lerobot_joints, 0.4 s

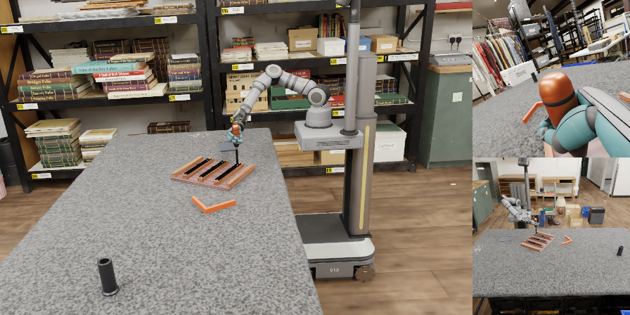R joints 25 62 56 98 62 26 -60, 480 335 158, -41 82 -40, 88 47 4, 0, tips 13 31 102, 17 38 104, 5 36 101. Torso joints 511. Base. Camera 449 2038 743, 3 -93 -36, -100 -1 -6
{"j1.pos": 24.9, "j2.pos": 62.4, "j3.pos": 55.8, "j4.pos": 97.6, "j5.pos": 61.9, "j6.pos": 25.9, "j7.pos": -60.3, "grip.pos": 0, "thumb_x.pos": 12.9, "thumb_y.pos": 31.1, "thumb_z.pos": 102.2, "index_x.pos": 17.2, "index_y.pos": 38.0, "index_z.pos": 103.7, "middle_x.pos": 4.8, "middle_y.pos": 36.0, "middle_z.pos": 101.3, "t1.pos": 510.8, "forward.pos": 0.0, "left.pos": 0.0, "turn_left.pos": 0.0}

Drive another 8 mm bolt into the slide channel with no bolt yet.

{"j1.pos": 24.0, "j2.pos": 63.1, "j3.pos": 55.2, "j4.pos": 96.3, "j5.pos": 61.5, "j6.pos": 26.0, "j7.pos": -60.1, "grip.pos": 0, "thumb_x.pos": 16.6, "thumb_y.pos": 50.7, "thumb_z.pos": 94.7, "index_x.pos": 15.4, "index_y.pos": 19.7, "index_z.pos": 93.1, "middle_x.pos": 4.5, "middle_y.pos": 34.3, "middle_z.pos": 100.3, "t1.pos": 510.9, "forward.pos": 0.0, "left.pos": 0.0, "turn_left.pos": 0.0}
